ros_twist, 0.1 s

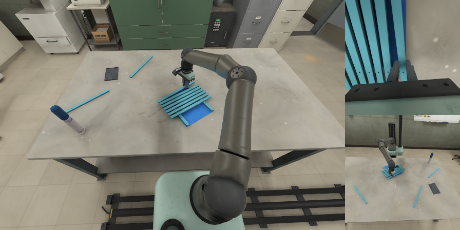R 700 47 30, 1 -2 -100, 80 60 0, 16. Base. Camera 5 149 670, 57 -1 -82, -2 -100 0

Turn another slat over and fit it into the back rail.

twist: {linear: {x: 0.000, y: 0.000, z: 0.000}, angular: {x: 0.00, y: 0.00, z: 0.00}}
gripper: {position: 0.031}
cmd_vel: {linear: {x: 0.000, y: 0.000}, angular: {z: 0.00}}
